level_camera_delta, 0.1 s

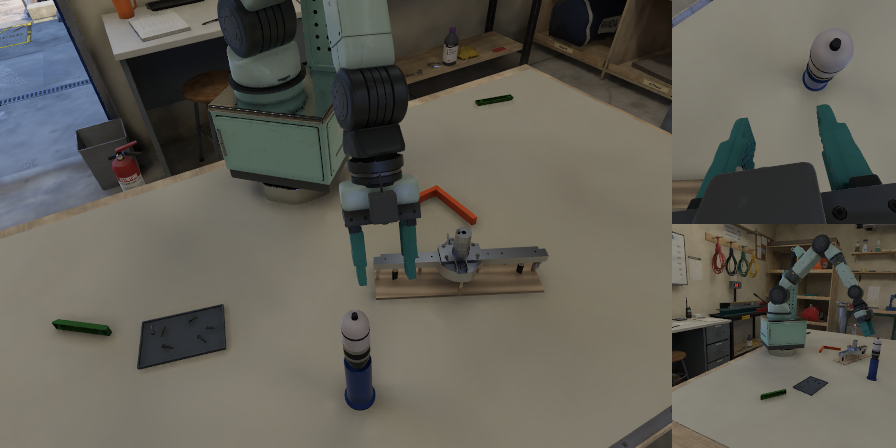R 35 457 396, 6 89 -45, -99 1 -10, 54. Camera 670, -5 68 73, 100 7 0

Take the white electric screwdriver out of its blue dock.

R481484470516522500500
